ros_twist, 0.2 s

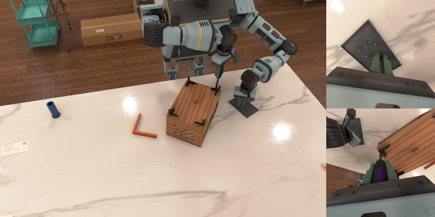R 417 20 279, 0 1 -100, 56 -83 -1, 29. L 434 190 15, 0 0 -100, -46 -89 0, 8. Base. Camera 1256 -431 1082, -63 13 -76, 20 98 -1

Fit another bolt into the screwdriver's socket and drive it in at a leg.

right_twist: {linear: {x: 0.000, y: 0.000, z: 0.000}, angular: {x: 0.00, y: 0.00, z: 0.00}}
right_gripper: {position: 0.000}
left_twist: {linear: {x: -0.002, y: 0.000, z: 0.000}, angular: {x: 0.00, y: 0.00, z: 0.00}}
left_gripper: {position: 0.005}
cmd_vel: {linear: {x: 0.000, y: 0.000}, angular: {z: 0.00}}
